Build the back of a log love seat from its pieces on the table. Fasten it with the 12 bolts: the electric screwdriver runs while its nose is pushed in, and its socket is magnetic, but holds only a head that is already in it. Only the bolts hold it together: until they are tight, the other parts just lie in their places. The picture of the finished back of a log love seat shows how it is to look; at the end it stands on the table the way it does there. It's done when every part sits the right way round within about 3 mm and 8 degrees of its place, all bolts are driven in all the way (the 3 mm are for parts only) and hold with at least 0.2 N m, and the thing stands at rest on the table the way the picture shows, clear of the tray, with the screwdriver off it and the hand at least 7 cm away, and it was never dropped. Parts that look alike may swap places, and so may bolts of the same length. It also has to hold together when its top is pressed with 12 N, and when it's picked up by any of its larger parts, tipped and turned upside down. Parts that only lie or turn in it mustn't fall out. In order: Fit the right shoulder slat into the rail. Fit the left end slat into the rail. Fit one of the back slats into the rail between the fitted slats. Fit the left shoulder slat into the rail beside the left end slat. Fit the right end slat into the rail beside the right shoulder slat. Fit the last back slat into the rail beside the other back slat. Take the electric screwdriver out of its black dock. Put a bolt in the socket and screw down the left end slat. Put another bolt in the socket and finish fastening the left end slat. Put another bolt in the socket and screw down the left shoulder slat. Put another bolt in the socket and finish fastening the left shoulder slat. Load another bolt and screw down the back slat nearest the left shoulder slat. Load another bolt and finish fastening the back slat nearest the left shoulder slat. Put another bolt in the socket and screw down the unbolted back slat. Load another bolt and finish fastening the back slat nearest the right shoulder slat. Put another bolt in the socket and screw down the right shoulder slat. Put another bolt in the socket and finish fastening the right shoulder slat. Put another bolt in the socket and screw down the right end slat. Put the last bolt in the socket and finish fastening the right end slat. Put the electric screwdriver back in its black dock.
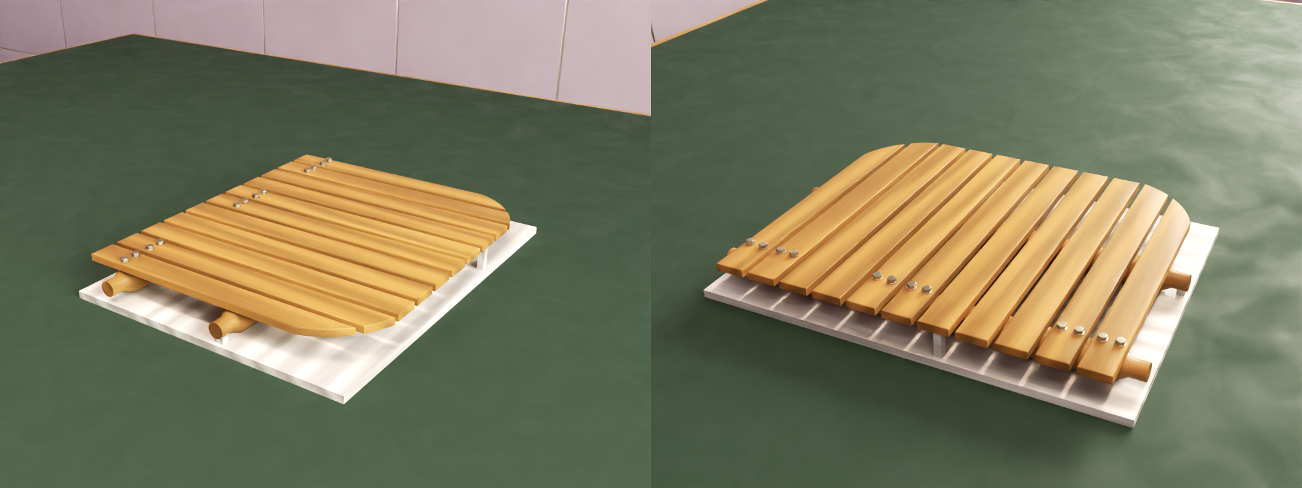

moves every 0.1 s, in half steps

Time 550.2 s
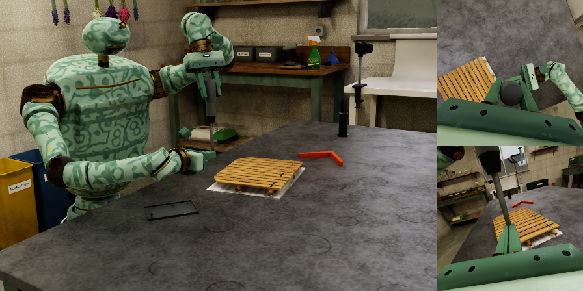C516 R489606603564512576577500436001e383607577 L490562600518591462409500458034e500542684

hold
R499500502
hold
hold
hold
hold
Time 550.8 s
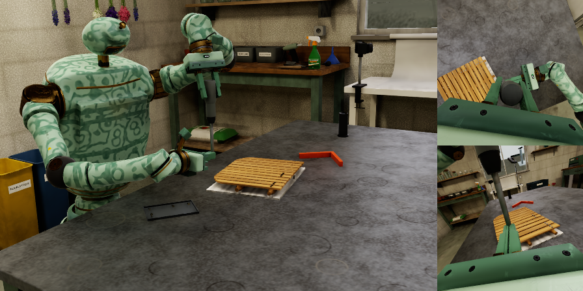C516 R489607603563512576577500436000e383607577 L490563600518591462409500459034e500542684

hold
hold
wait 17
R499496502501500498514
hold
hold
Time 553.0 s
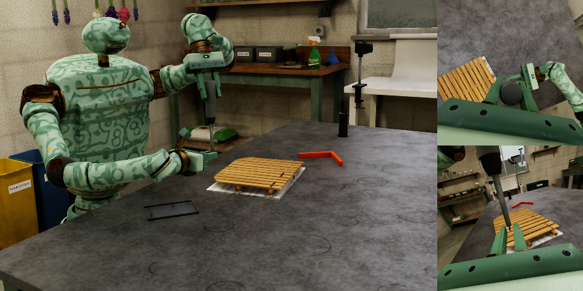C516 R489606603564511576577500436014e383607577 L490563600517591462409500459034e500542684

hold
R498500499
R496500495
R490500490498500499497
R478504478488498493507
